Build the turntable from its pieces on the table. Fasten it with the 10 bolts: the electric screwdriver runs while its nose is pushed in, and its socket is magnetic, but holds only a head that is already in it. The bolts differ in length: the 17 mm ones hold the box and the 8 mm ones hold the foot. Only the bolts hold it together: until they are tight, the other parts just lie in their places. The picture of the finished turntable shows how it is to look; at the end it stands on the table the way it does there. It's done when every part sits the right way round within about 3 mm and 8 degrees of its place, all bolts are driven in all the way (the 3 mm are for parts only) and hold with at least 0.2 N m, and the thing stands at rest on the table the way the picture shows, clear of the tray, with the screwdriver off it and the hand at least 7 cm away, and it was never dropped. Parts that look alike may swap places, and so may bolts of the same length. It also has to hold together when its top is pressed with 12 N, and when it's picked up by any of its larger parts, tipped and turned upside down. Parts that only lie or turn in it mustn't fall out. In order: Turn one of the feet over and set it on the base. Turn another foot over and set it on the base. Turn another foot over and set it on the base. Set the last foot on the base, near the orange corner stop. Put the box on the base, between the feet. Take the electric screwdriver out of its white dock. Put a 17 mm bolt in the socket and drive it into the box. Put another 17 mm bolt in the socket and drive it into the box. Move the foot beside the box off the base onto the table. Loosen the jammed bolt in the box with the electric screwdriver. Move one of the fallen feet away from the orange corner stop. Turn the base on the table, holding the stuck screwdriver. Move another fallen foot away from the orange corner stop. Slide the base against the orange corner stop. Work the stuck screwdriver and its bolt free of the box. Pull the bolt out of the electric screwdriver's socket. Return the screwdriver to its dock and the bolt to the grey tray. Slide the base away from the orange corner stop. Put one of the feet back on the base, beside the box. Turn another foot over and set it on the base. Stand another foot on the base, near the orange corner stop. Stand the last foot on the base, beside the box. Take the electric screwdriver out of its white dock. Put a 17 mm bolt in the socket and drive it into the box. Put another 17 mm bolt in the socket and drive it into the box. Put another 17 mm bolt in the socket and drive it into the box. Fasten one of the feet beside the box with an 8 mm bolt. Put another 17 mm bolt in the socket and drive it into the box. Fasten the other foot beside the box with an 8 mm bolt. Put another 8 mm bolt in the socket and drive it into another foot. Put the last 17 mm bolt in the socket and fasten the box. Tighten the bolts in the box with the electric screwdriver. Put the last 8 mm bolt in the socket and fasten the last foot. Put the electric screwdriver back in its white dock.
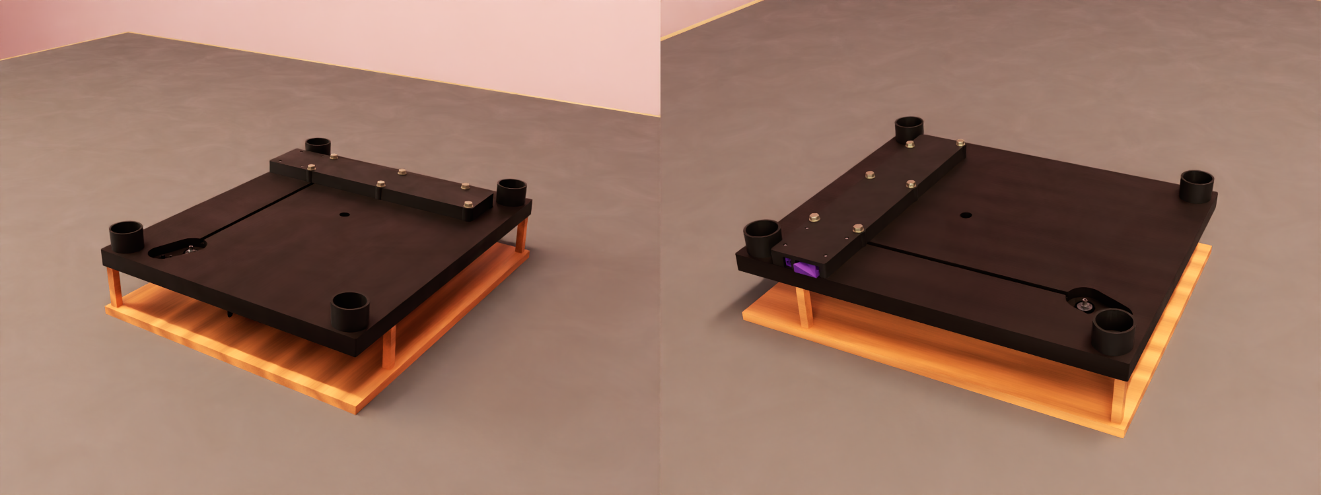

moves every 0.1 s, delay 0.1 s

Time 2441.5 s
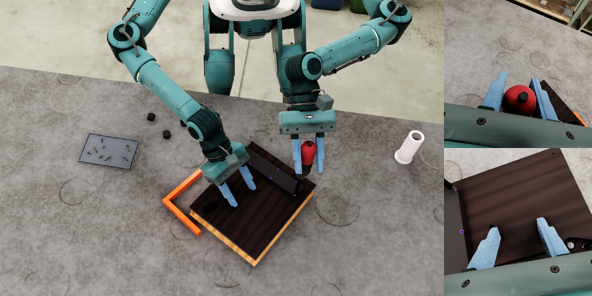C557 R516753378542578454428498430056e442702457 L549708366505559419400501494035e601687459

hold
hold
hold
hold
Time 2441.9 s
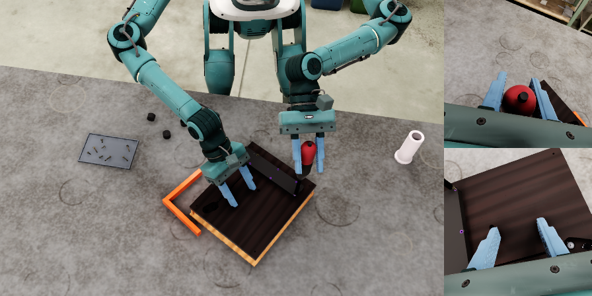C557 R516753378542578454428498430056e442702457 L549708366505559419400501494035e601687459

hold
hold
hold
hold
